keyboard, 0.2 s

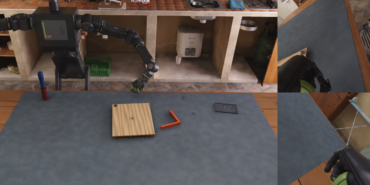R -866 939 1433, 2 100 -2, 50 -2 -87, 16, tips 17 25 107, 17 68 108, 7 44 74, -10 40 66, -21 39 59. L 0 1157 1655, -2 100 0, 91 2 41, 0, tips 18 -38 105, 19 -56 107, 7 -44 65, -10 -42 58, -21 -41 53. Base. Camera 1201, 1 57 82, 100 -1 0

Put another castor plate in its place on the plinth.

R> a3 w2 L> a2 r2 w1 B 6 15 0.0
